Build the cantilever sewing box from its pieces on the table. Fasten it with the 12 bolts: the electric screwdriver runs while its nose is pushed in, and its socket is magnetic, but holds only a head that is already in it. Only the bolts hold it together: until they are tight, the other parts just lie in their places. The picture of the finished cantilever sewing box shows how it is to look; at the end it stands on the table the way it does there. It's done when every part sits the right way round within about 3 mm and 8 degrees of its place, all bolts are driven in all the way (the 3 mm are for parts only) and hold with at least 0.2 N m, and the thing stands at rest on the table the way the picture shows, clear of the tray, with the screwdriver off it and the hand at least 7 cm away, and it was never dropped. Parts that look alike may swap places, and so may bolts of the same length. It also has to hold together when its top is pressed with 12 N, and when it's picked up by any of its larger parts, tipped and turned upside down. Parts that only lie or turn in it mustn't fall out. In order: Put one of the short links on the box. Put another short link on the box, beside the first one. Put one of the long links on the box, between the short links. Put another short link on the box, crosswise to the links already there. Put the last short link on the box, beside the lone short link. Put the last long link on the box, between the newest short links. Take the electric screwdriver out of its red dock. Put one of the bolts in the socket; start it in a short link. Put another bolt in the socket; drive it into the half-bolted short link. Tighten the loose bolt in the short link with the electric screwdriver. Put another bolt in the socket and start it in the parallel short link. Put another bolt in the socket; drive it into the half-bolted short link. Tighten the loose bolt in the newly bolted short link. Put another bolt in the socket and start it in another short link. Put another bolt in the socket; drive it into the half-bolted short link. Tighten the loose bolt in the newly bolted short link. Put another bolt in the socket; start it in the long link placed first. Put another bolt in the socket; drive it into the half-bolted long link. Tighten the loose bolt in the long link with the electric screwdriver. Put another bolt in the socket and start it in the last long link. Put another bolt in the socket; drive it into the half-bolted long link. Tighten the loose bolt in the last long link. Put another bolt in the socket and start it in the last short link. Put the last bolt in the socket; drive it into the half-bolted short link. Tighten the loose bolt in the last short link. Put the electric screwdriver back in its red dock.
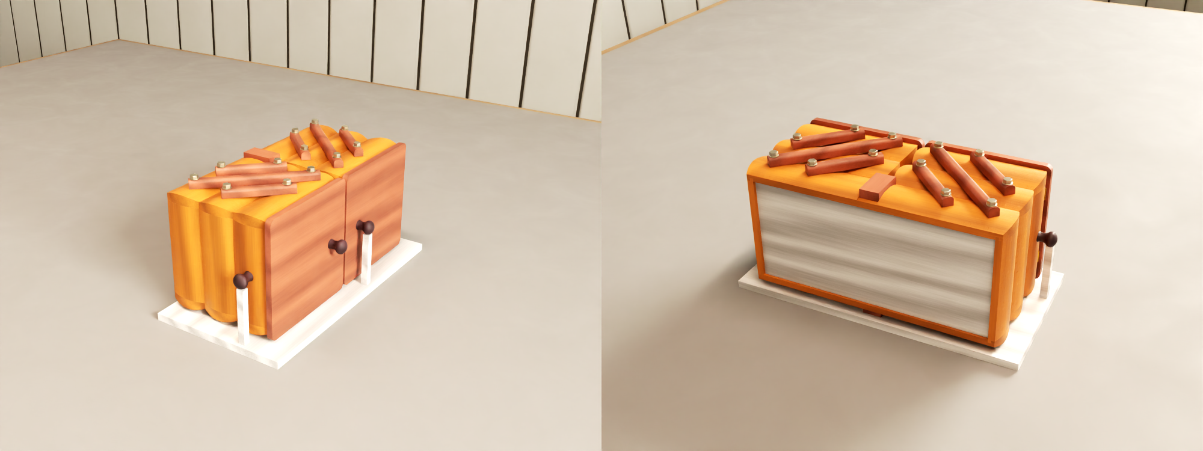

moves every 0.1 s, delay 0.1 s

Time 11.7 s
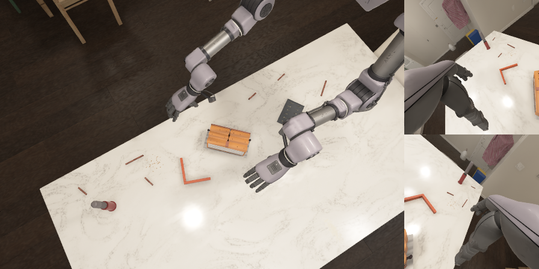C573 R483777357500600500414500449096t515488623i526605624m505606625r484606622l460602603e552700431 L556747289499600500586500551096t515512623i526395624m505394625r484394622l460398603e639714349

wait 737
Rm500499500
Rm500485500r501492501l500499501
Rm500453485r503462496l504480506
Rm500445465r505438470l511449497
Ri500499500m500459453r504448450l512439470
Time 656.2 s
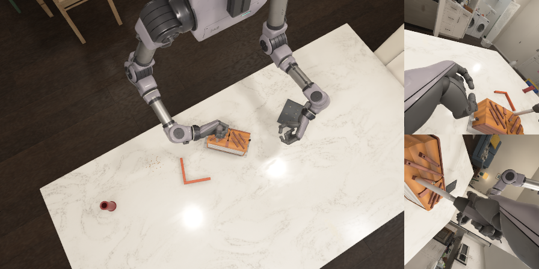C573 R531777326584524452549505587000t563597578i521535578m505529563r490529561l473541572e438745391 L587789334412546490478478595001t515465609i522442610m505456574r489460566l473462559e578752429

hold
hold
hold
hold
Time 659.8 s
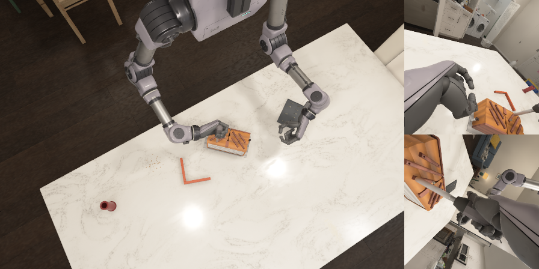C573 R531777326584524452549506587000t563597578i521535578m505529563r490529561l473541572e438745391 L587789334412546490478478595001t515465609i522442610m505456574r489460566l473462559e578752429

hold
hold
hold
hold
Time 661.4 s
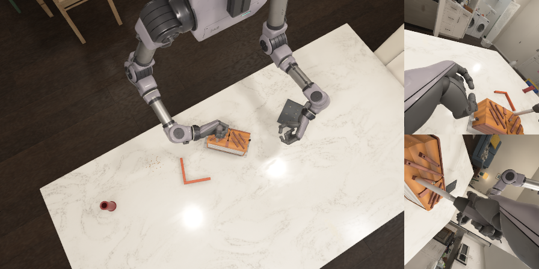C573 R531777326584524452549506587000t563597578i521535578m505529563r490529561l473541572e438745391 L587789334412546490478478595001t515465609i522442610m505456574r489460566l473462559e578752429

hold
hold
hold
hold
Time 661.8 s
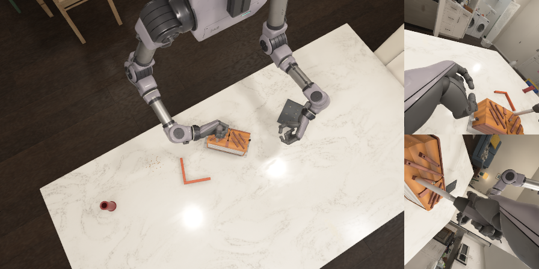C573 R531777326584524452549506587000t563597578i521535578m505529563r490529561l473541572e438745391 L587789334412546490478478595001t515465609i522442610m505456574r489460566l473462559e578752429

hold
hold
hold
hold
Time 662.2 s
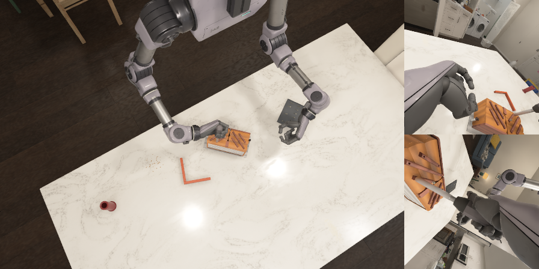C573 R531777326584524452549506587000t563597578i521535578m505529563r490529561l473541572e438745391 L587789334412546490478478595001t515465609i522442610m505456574r489460566l473462559e578752429

hold
hold
hold
hold
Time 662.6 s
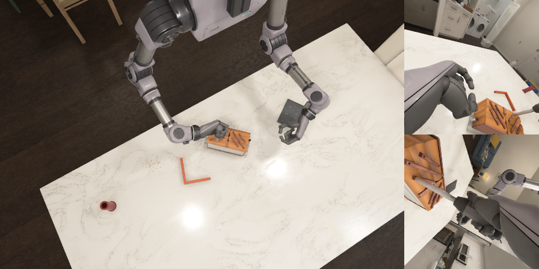C573 R531777326584524452549506587000t563597578i521535578m505529563r490529561l473541572e438745391 L587789334412546490478478595001t515465609i522442610m505456574r489460566l473462559e578752429

hold
hold
hold
hold
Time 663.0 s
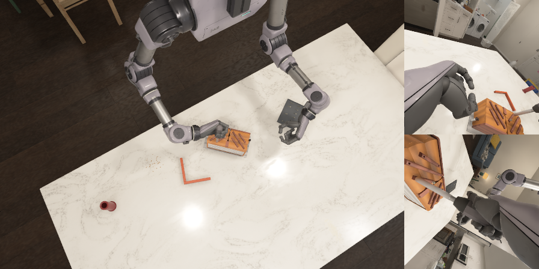C573 R531777326584524452549506587000t563597578i521535578m505529563r490529561l473541572e438745391 L587789334412546490478478595001t515465609i522442610m505456574r489460566l473462559e578752429

hold
hold
hold
hold
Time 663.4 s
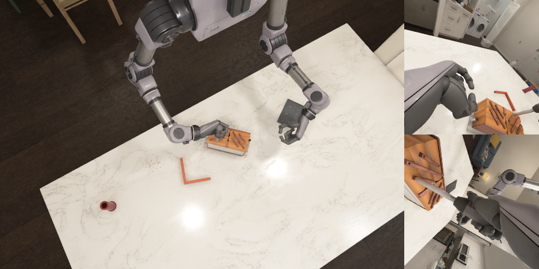C573 R531777326584524452549506587000t563597578i521535578m505529563r490529561l473541572e438745391 L587789334412546490478478595001t515465609i522442610m505456574r489460566l473462559e578752429

hold
hold
hold
hold
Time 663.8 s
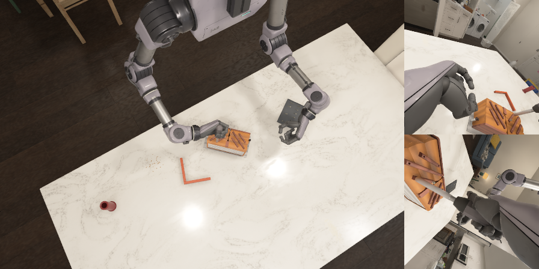C573 R531777326584524452549506587000t563597578i521535578m505529563r490529561l473541572e438745391 L587789334412546490478478595001t515465609i522442610m505456574r489460566l473462559e578752429

hold
hold
hold
hold
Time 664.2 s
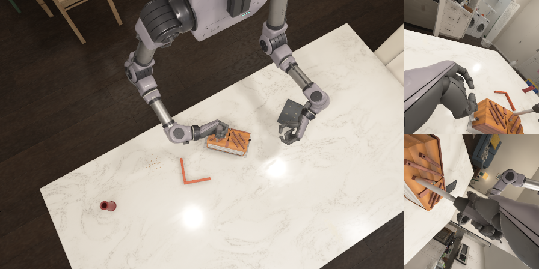C573 R531777326584524452549506587000t563597578i521535578m505529563r490529561l473541572e438745391 L587789334412546490478478595001t515465609i522442610m505456574r489460566l473462559e578752429

hold
hold
hold
hold
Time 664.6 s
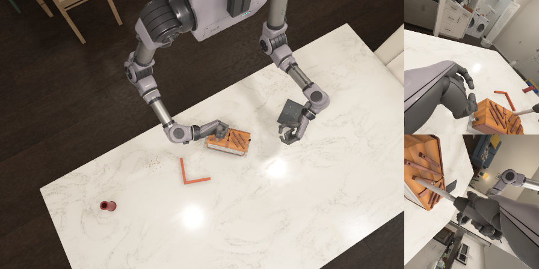C573 R531777326584524452549506587000t563597578i521535578m505529563r490529561l473541572e438745391 L587789334412546490478478595001t515465609i522442610m505456574r489460566l473462559e578752429

hold
hold
hold
hold
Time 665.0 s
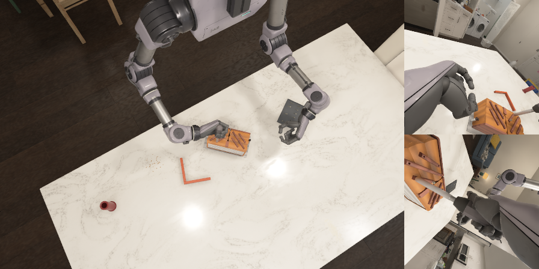C573 R531777326584524452549506587000t563597578i521535578m505529563r490529561l473541572e438745391 L587789334412546490478478595001t515465609i522442610m505456574r489460566l473462559e578752429

hold
hold
hold
hold
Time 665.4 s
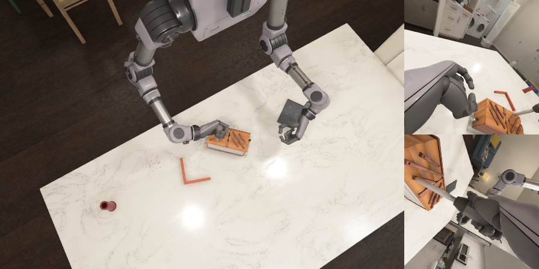C573 R531777326584524452549506587000t563597578i521535578m505529563r490529561l473541572e438745391 L587789334412546490478478595001t515465609i522442610m505456574r489460566l473462559e578752429

hold
hold
hold
hold
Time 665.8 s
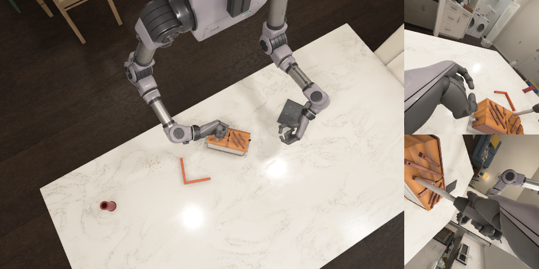C573 R531777326584524452549506587000t563597578i521535578m505529563r490529561l473541572e438745391 L587789334412546490478478595001t515465609i522442610m505456574r489460566l473462559e578752429

hold
hold
hold
hold
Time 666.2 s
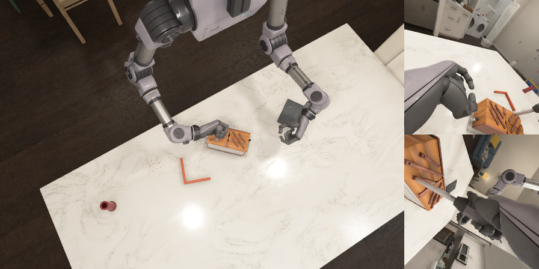C573 R531777326584524452549506587000t563597578i521535578m505529563r490529561l473541572e438745391 L587789334412546490478478595001t515465609i522442610m505456574r489460566l473462559e578752429

hold
hold
hold
hold
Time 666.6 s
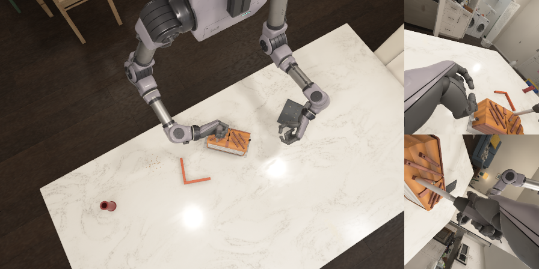C573 R531777326584524452549506587000t563597578i521535578m505529563r490529561l473541572e438745391 L587789334412546490478478595001t515465609i522442610m505456574r489460566l473462559e578752429

hold
hold
hold
hold
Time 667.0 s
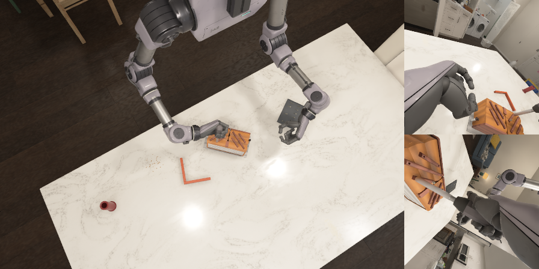C573 R531777326584524452549506587000t563597578i521535578m505529563r490529561l473541572e438745391 L587789334412546490478478595001t515465609i522442610m505456574r489460566l473462559e578752429

hold
hold
hold
hold
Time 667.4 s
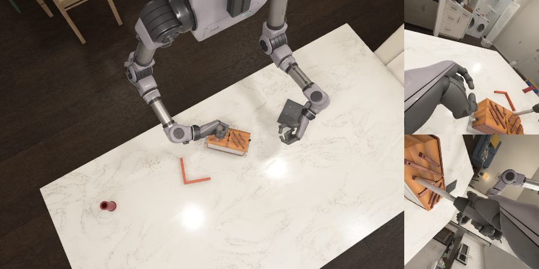C573 R531777326584524452549506587000t563597578i521535578m505529563r490529561l473541572e438745391 L587789334412546490478478595001t515465609i522442610m505456574r489460566l473462559e578752429

hold
hold
hold
hold
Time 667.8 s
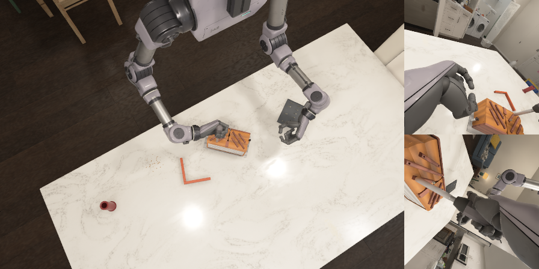C573 R531777326584524452549506587000t563597578i521535578m505529563r490529561l473541572e438745391 L587789334412546490478478595001t515465609i522442610m505456574r489460566l473462559e578752429

hold
hold
hold
R498502501
